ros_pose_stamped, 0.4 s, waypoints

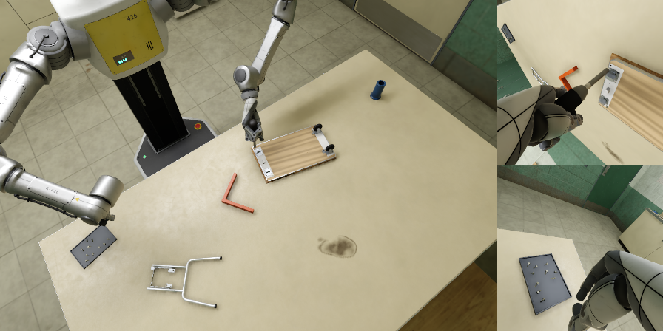R 520 -398 874, 7 -1 -100, -65 -76 -4, 0, tips 18 40 122, 19 62 124, 7 47 80, -11 44 72. L 597 260 916, 92 25 -31, -7 87 49, 0, tips 25 -81 121, 25 -84 102, 5 -57 89, -13 -45 81. Base. Camera 1122 -135 1894, -41 23 -88, 57 82 -5
right_pose: {position: {x: 0.5203, y: -0.3984, z: 0.8740}, orientation: {x: -0.937, y: 0.349, z: -0.035, w: 0.010}}
right_gripper: {position: 0.0000}
right_thumb: {thumb_x: 0.0178, thumb_y: 0.0396, thumb_z: 0.1224}
right_index: {index_x: 0.0192, index_y: 0.0615, index_z: 0.1236}
right_middle: {middle_x: 0.0067, middle_y: 0.0474, middle_z: 0.0804}
right_ring: {ring_x: -0.0110, ring_y: 0.0437, ring_z: 0.0716}
left_pose: {position: {x: 0.5966, y: 0.2598, z: 0.9164}, orientation: {x: 0.109, y: 0.802, z: 0.229, w: 0.541}}
left_gripper: {position: 0.0000}
left_thumb: {thumb_x: 0.0247, thumb_y: -0.0808, thumb_z: 0.1214}
left_index: {index_x: 0.0248, index_y: -0.0843, index_z: 0.1024}
left_middle: {middle_x: 0.0055, middle_y: -0.0572, middle_z: 0.0895}
left_ring: {ring_x: -0.0126, ring_y: -0.0446, ring_z: 0.0807}
base: {forward: 0.0000, left: 0.0000, turn_left: 0.000}

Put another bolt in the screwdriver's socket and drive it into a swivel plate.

right_pose: {position: {x: 0.5114, y: -0.4726, z: 0.8524}, orientation: {x: -0.989, y: 0.144, z: -0.044, w: 0.010}}
right_thumb: {thumb_x: 0.0178, thumb_y: 0.0399, thumb_z: 0.1221}
right_index: {index_x: 0.0186, index_y: 0.0613, index_z: 0.1240}
right_middle: {middle_x: 0.0064, middle_y: 0.0473, middle_z: 0.0799}
right_ring: {ring_x: -0.0110, ring_y: 0.0434, ring_z: 0.0713}
left_pose: {position: {x: 0.5957, y: 0.2584, z: 0.9097}, orientation: {x: 0.109, y: 0.804, z: 0.227, w: 0.538}}
left_thumb: {thumb_x: 0.0286, thumb_y: -0.0954, thumb_z: 0.1097}
left_index: {index_x: 0.0247, index_y: -0.0784, index_z: 0.1008}
left_middle: {middle_x: 0.0055, middle_y: -0.0570, middle_z: 0.0860}
left_ring: {ring_x: -0.0126, ring_y: -0.0456, ring_z: 0.0772}
base: {forward: 0.0000, left: -0.0002, turn_left: 0.000}
